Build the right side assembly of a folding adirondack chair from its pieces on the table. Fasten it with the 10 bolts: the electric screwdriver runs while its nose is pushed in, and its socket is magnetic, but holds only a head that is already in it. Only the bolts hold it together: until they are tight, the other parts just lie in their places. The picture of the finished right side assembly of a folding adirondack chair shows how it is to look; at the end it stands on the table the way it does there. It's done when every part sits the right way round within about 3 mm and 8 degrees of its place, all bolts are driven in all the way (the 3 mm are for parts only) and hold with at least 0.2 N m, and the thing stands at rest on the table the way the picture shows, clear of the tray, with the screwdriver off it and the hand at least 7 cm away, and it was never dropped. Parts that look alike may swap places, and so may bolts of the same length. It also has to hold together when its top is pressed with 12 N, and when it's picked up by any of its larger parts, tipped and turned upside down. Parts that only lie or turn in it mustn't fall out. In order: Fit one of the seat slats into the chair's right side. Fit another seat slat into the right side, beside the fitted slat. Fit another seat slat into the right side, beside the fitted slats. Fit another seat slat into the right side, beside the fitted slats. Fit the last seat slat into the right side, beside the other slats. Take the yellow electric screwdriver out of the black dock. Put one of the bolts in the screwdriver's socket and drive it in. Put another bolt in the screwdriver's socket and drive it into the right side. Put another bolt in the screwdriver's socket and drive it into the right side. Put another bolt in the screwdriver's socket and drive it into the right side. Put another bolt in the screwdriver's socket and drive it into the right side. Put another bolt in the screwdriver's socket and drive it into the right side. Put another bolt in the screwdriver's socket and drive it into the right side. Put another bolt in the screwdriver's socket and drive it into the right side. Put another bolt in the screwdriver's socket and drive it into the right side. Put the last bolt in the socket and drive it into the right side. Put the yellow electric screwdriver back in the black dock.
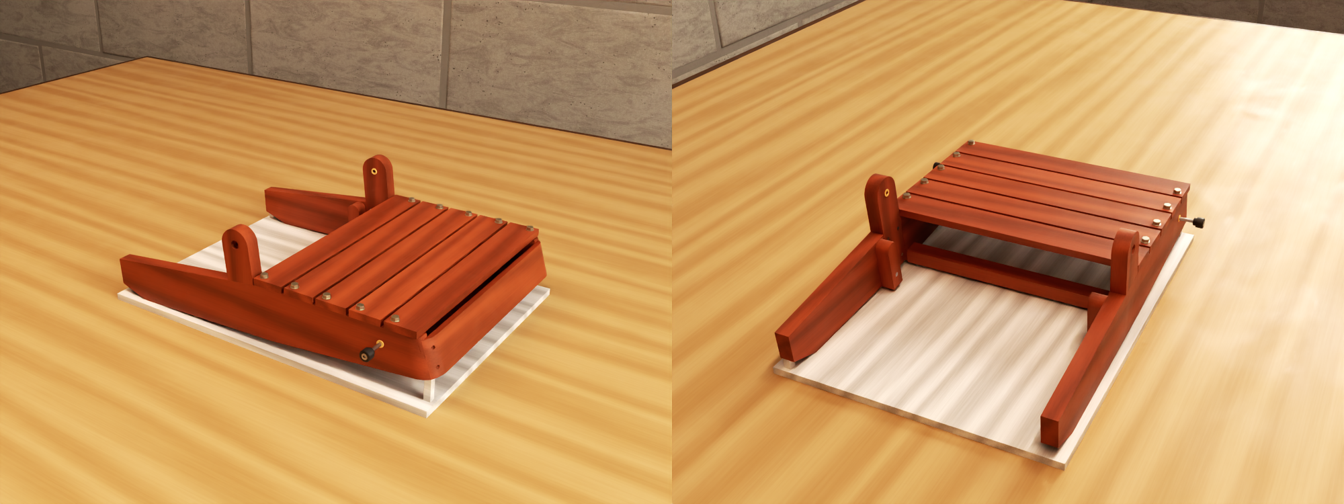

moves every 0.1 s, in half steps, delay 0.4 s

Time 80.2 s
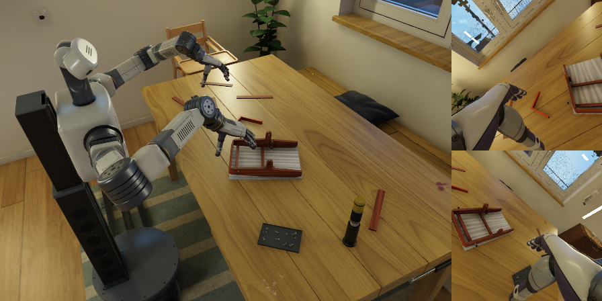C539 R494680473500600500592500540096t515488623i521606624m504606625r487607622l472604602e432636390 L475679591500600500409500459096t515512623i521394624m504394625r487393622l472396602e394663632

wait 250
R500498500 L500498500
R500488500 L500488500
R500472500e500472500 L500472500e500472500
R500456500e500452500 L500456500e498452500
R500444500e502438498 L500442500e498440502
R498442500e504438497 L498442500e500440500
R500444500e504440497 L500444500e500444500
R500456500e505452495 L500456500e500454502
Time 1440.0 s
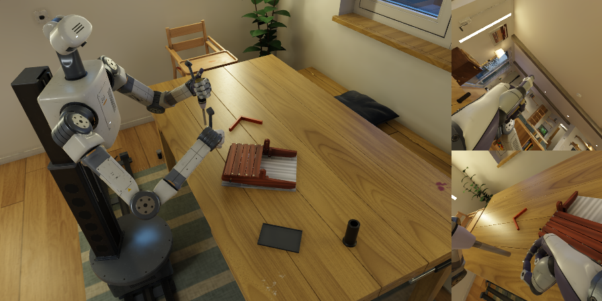C539 R464713540438541567578541547000t518541606i519553607m507545563r490543556l478542551e417711441 L456657536460477411411534531000t569407580i522452585m505459579r489459578l471456574e396721625

R504504511518486532500
R502506512518486532500
R500508512518488532500
R500508512518488533500
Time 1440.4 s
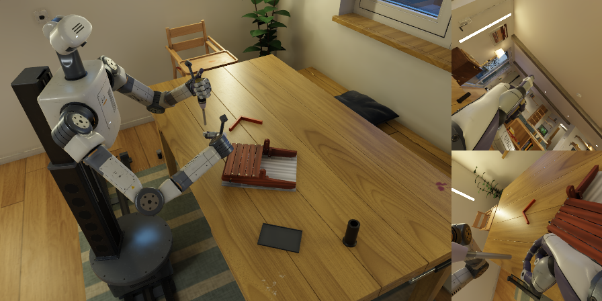C539 R464714542425517564563550559000t518541606i519553607m507545563r490543556l478542551e419713448 L456657536460477411411534531000t569407580i522452585m505459579r489459578l471456574e396721625

R498506512516488532500
R494500513515488528500
R488494514512490522500
R484488513509492517500
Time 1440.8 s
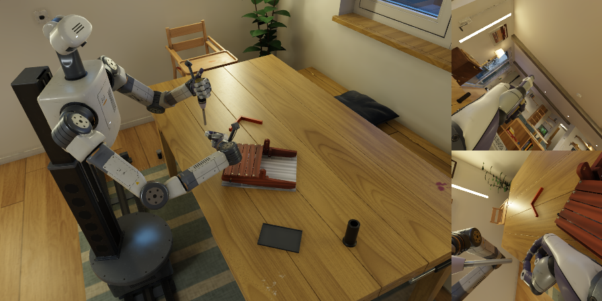C539 R464714544418492557545554571000t518541606i519553607m507545563r490543556l478542551e421714457 L456657536460477411411534531000t569407580i522452585m505459579r489459578l471456574e396721625

R484488511506494511500
R489492506
R495496505
hold
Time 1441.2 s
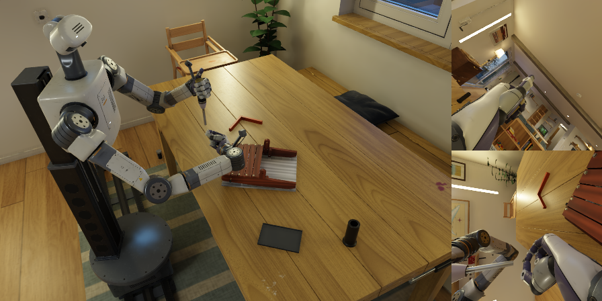C539 R463713546418470549528554579000t518541606i519553607m507545563r490543556l478542551e422715465 L456657536460477411411534531000t569407580i522452585m505459579r489459578l471456574e396721625

hold
hold
hold
hold
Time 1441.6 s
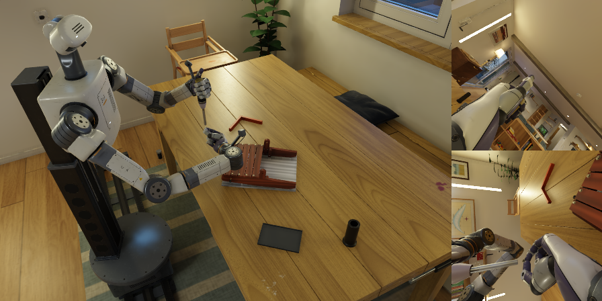C539 R461711547418465546523553582000t518541606i519553607m507545563r490543556l478542551e421716466 L456657536460477411411534531000t569407580i522452585m505459579r489459578l471456574e396721625

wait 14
R500498500
R500492498504502499500
R500488498506502497500
R500490498
R500492500
R500492502
hold
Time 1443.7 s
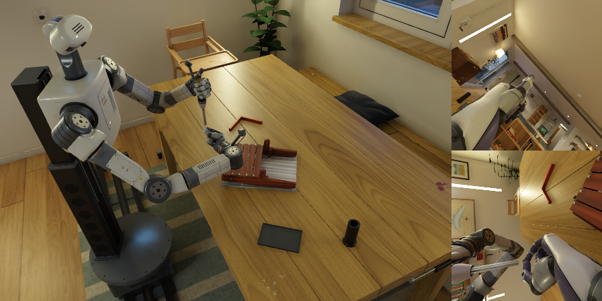C539 R461711548419465546524552582000t518541606i519553607m507545563r490543556l478542551e421717466 L456657536460477411411534531000t569407580i522452585m505459579r489459578l471456574e396721625

R498494500
hold
hold
Rt502512493
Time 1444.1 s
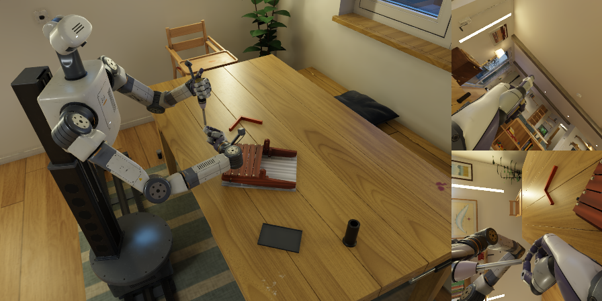C539 R461709547418465546525551583000t518541606i519553607m507545563r490543556l478542551e421717466 L456657536460477411411534531000t569407580i522452585m505459579r489459578l471456574e396721625

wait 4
R500498500505500495500
R500500500516500487500
R500500500523500482500
R500500502525500480500e503500516
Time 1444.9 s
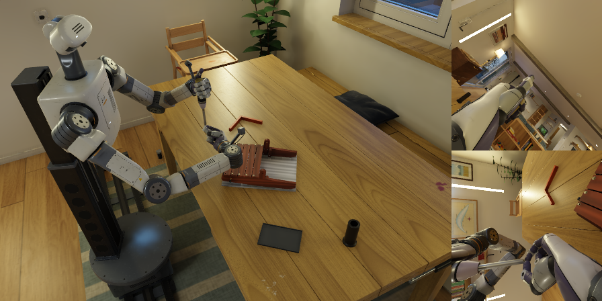C539 R461708547418465546525551583000t518541606i519553607m507545563r490543556l478542551e421717466 L456657536460477411411534531000t569407580i522452585m505459579r489459578l471456574e396721625

R500500502525500480500
R500500500527500479500
R500498500527500479500
R500498500527500479500
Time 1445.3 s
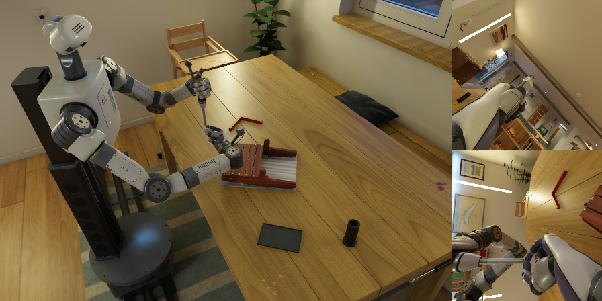C539 R461708547415467542529539588000t518541606i519553607m507545563r490543556l478542551e421717468 L456657536460477411411534531000t569407580i522452585m505459579r489459578l471456574e396721625

R498498502520500484500
hold
R498498500502500498500
hold
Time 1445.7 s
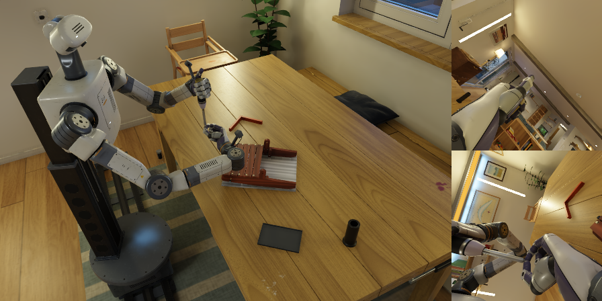C539 R461709547411473537533518593000t518541606i519553607m507545563r490543556l478542551e421717471 L455657536460477411411534531000t569407580i522452585m505459579r489459578l471456574e396721625

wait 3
R500498498500502500500
R498498498500514500500
R498498498500528500500
R495500497500538500500
R495500497502540500500
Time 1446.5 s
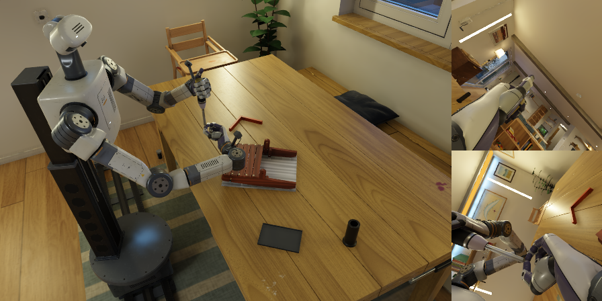C539 R461709548410475535533511594000t518541606i519553607m507545563r490543556l478542551e422717474 L455657536460476411411534531000t569407580i522452585m505459579r489459578l471456574e396721625

R496500499502528500500
R498498500500514500500
hold
hold
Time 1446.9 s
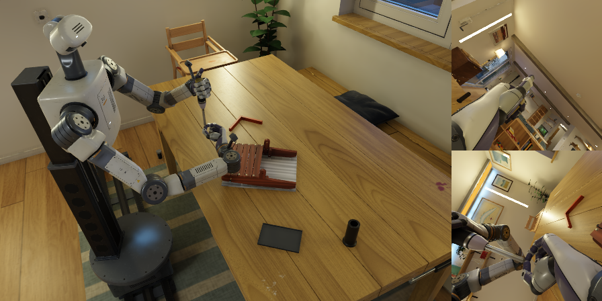C539 R461709548416475548547511587000t518541606i519553607m507545563r490543556l478542551e415722469 L456657536460477411411534531000t569407580i522452585m505459579r489459578l471456574e396721625

hold
hold
R498500500500504500500e496500489
R496500501500518500500e477510471
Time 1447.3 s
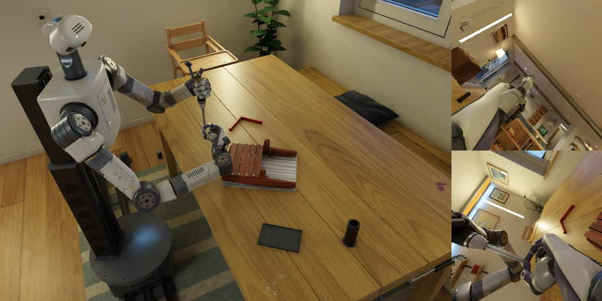C539 R461709548423475559558510581000t518541606i519553607m507545563r490543556l478542551e409726466 L455657536460476411411533531000t569407580i522452585m505459579r489459578l471456574e396721625

R496500499500532500500
R495500497500540500500
R496498499500536500500
R496500499500522500500
R498500500500510500500
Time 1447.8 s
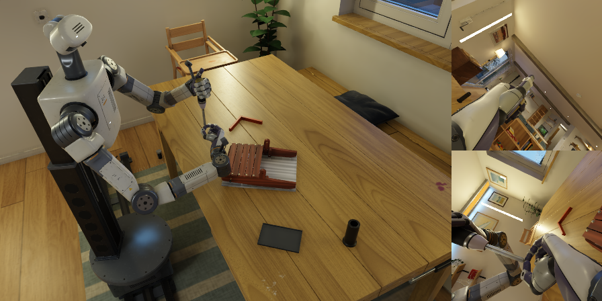C539 R461709548428475564564511576000t518541606i519553607m507545563r490543556l478542551e408727463 L456657536460476411411533531000t569407580i522452585m505459579r489459578l471456574e395721625

hold
R500500500
hold
hold
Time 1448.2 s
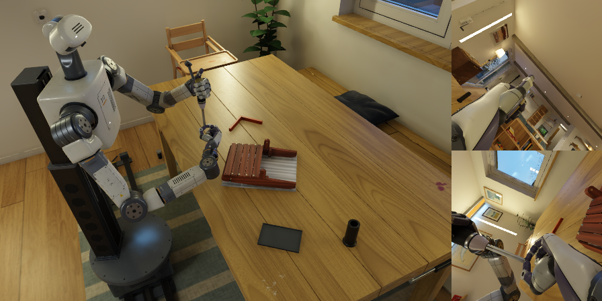C539 R461709549442475577578510562000t518541606i519553607m507545563r490543556l478542551e398731459 L455657536460476411411533531000t569407580i522452585m505459579r489459578l471456574e395721625

R502500500501500494500
R504498501505500483500
R507496503508500476500
R507496503508500478500e512496512
R504498501506500485500
hold
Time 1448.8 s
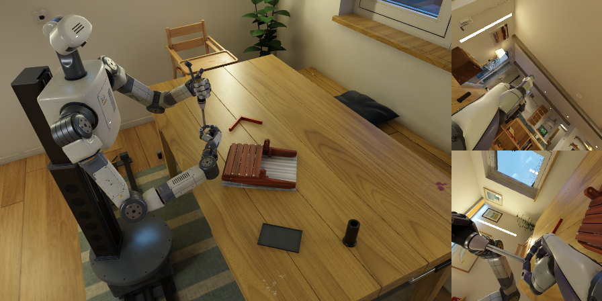C539 R461709549442475577578509562000t518541606i519553607m507545563r490543556l478542551e397732459 L455657536460476411411533531000t569407580i522452585m505459579r489459578l471456574e395721625

R500500500502500498500e503498495
hold
R500502500e504496489
hold
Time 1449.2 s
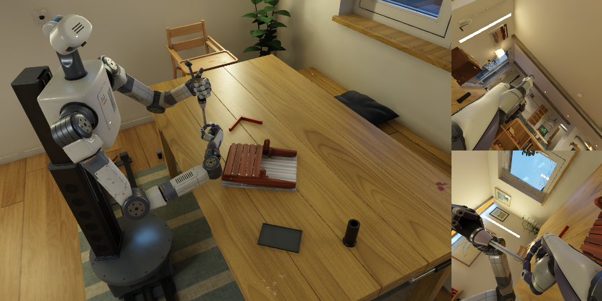C539 R462709549439480576578495562000t518541606i519553607m507545563r490543556l478542551e399731462 L456657536460477411411534531000t569407580i522452585m505459579r489459578l471456574e396721625

hold
Rt502512492
hold
hold
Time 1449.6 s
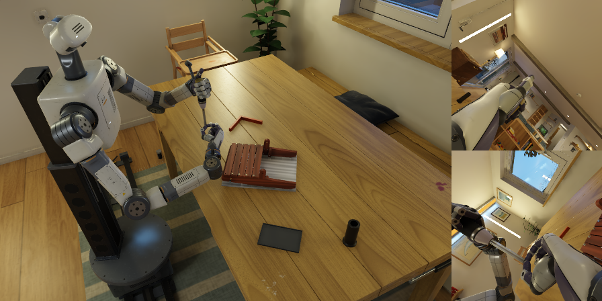C539 R462709549438480576578494562000t518541606i519553607m507545563r490543556l478542551e400731461 L456657536460477411411534531000t569407580i522452585m505459579r489459578l471456574e396721625

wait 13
Rt502511493i503489492
Rt501505497i501495497
Rt500499500i500501500
Rt500497500i500503500
Rt500495500i500505500
Rt500491501i499508500m500499504r500499502l500499501
Rm500499506r500498506l501498505
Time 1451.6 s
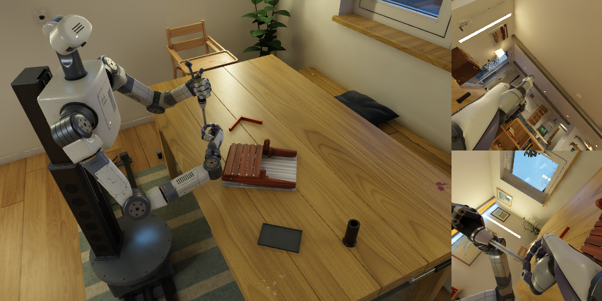C539 R462709549438480576578494562000t518541606i519553607m507545563r490543556l478542551e400730460 L456657536460477411411534531000t569407580i522452585m505460579r489459578l471456574e395721625

Rm500500506r500499504l500499503
Rm499500506r500498506l501498505
Rm499500505r500499505l500499504
Rm500500504r500498503
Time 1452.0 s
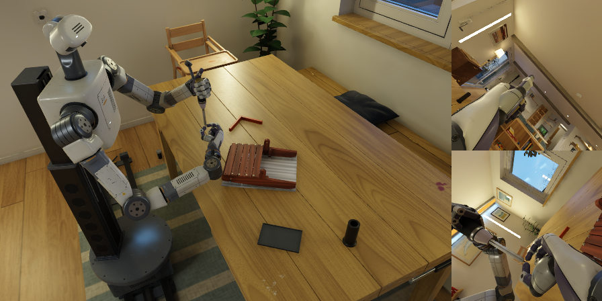C539 R462709549438480576578494562000t518536606i519558607m507544564r490543556l478542551e400730460 L456657536460477411411534531000t569407580i522452585m505460579r489459578l471456574e396721625

R500500498m500500502r500500502
R503502495l500500501
R508506488m500500501
R515508481r500500501
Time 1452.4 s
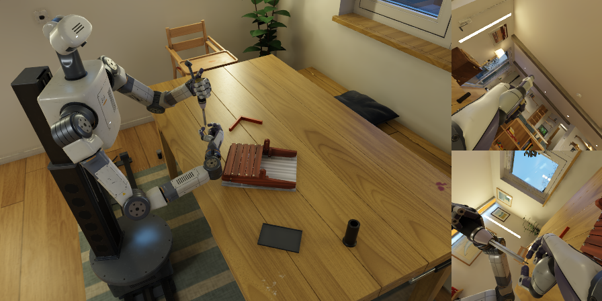C539 R462709549438480576578494562006t518531607i518562607m506544572r490540564l479539557e400730460 L456657536460477411411534531000t569407580i522452585m505460579r489459578l471456574e396721625

R519508468498500498500
R521504454493500497500
R520498436489502494500 L503502493
R519492422486502490500 L505508483
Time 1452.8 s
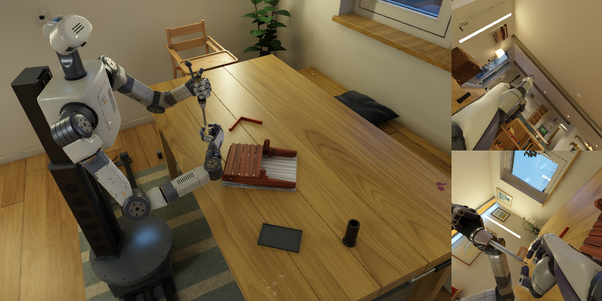C539 R463709548438480576578494562007t518531607i518562607m506543574r490540565l478539559e400730460 L456657536460477411411534531000t569407580i522452585m505460579r489459578l471456574e396721625

R517486408480502487500 L512520465502502500500
R515480398475504486500 L522534450502504500500
R512480392473504484500e501456413 L533546433500506500500
R512482392471504483500 L537556421500506500500
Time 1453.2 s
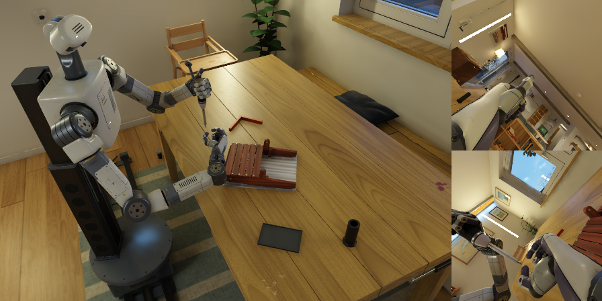C539 R467710540438484577579495562007t518531607i518562607m506543574r490540566l478539559e402728456 L456657536460477411411534531000t569407580i522452585m505460579r489459578l471456574e396721625

R511488399468504481500 L542558412502506500500
R511490407466504481500 L542560410502506500500
R510492413466504481500 L540558414e527500420
R509496421466504479500 L536556423502504500500
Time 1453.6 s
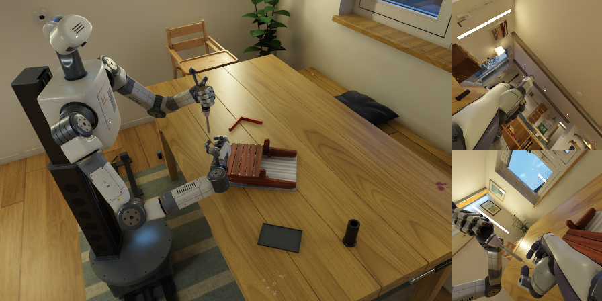C539 R470708520440502580580497560007t518531607i518562607m506543574r490540566l478539559e403722441 L460663527458477412412534533000t569407580i522452585m505460579r489459578l471456574e399723616

R507502432466504479500 L528552438
R504504440466504479500 L519548456502502500500
R505510448466504481500 L510542478
R508512454466506481500 L505532493
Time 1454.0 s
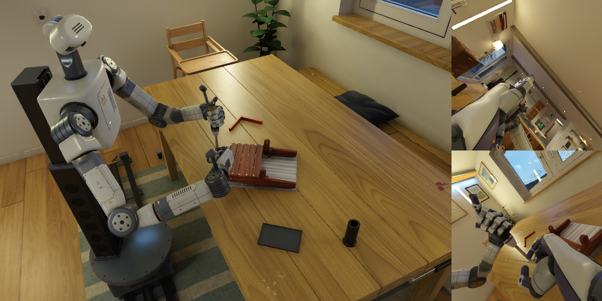C539 R472707501444528578581500558007t518531607i518562607m506543574r490540566l478539559e403712427 L468675510454476414413534537000t569407580i522452585m505460579r489459578l471456574e403725598

R509516460466506479500 L502522500
R506516464466504479500 L500512500
R505520471464504480500
R506522477466506479500 L498502500
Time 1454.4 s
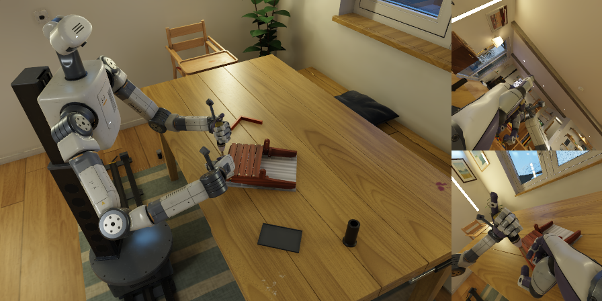C539 R474709488452553570583502555007t518531607i518562607m506543574r490540566l478539559e401705418 L472685500452476415414533539000t569407580i522452585m505460579r489459578l471456574e405725588

R506528485466506479500
R507532491466506481500
R504536499464504482500 L500498500
R503538506464504480500
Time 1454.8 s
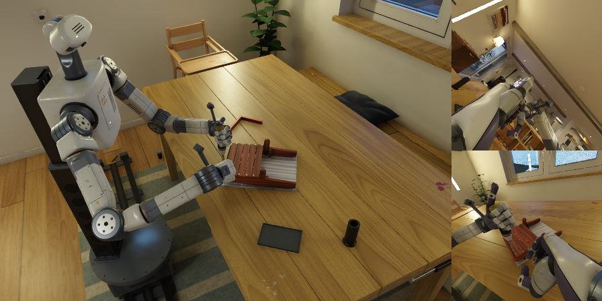C539 R476713480463573557586503551007t518531607i518562607m506543574r490540566l478539559e399700413 L473689500453476415414533539000t569407580i522452585m505460579r489459578l471456574e404725587

R501544518466504479500
R501548528466506479500
R501552540466506481500
R500556549468504481500
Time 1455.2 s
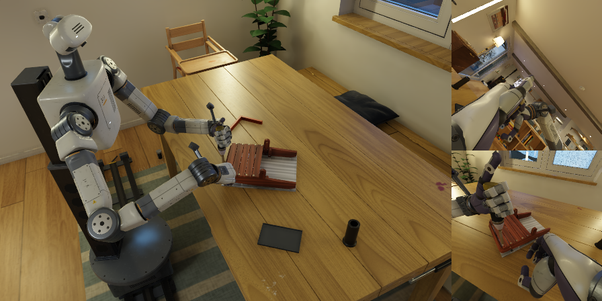C539 R478720477476589539588503547007t518531607i518562607m506543574r490540566l478539559e398697410 L473689500453477415414533539000t569407580i522452585m505460579r489459578l471456574e404726588

R500556547473504484500
R500554538478504488500
R500544526484502491500
R500536514
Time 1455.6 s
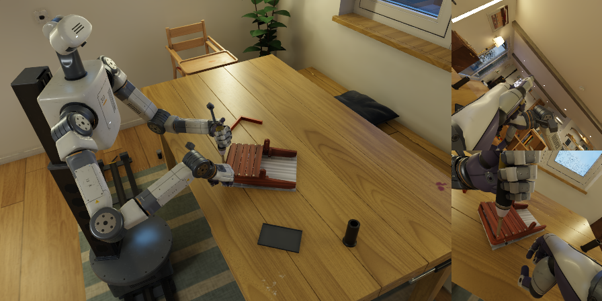C539 R479730481490598517590502544007t518531607i518562607m506543574r490540566l478539559e399699412 L473689500453477415414533539000t569407580i522452585m505460579r489459578l471456574e404726587

R499522506497500496500
R500512500
hold
hold
